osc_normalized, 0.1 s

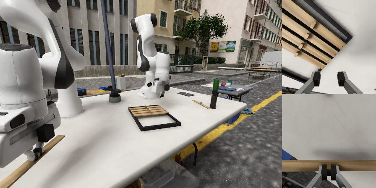R 570 -547 97, 0 0 -100, -75 67 0, 7. L 398 137 115, 0 -1 -100, -27 96 -1, 34. Camera 1008 -524 355, -76 61 -25, 62 78 2

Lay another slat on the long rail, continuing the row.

[-0.024, 0.135, 0.007, -0.012, -0.003, 0.124, 1.00, -0.031, 0.130, 0.029, 0.005, 0.004, 0.184, 0.16]
